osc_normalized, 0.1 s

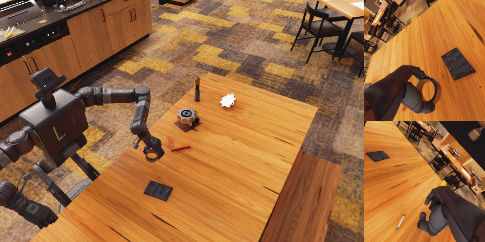R 430 -404 302, 0 0 -100, 94 34 0, 11, tips 17 29 106, 17 65 108, 6 44 74, -10 40 66, -21 39 60. L 505 203 174, -26 0 -97, -90 -36 24, 68, tips 15 -4 125, 24 -87 126, 6 -87 125, -10 -43 56, -22 -42 51. Base. Camera 1228 -563 1383, -41 61 -67, 84 54 -2

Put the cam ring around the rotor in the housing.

[0.000, 0.000, 0.000, 0.000, 0.000, 0.000, 0.78, 0.000, 0.000, 0.000, 0.000, 0.000, 0.000, 0.000, 0.000, 0.000, 0.000, 0.000, 0.000, 0.000, 0.000, 0.000, -0.013, 0.125, -0.001, 0.015, 0.008, 0.104, -0.11, 0.000, 0.000, 0.000, 0.000, 0.000, 0.000, 0.000, 0.000, 0.000, 0.000, 0.000, 0.000, 0.000, 0.000, 0.000, 0.000, 0.000, 0.000]
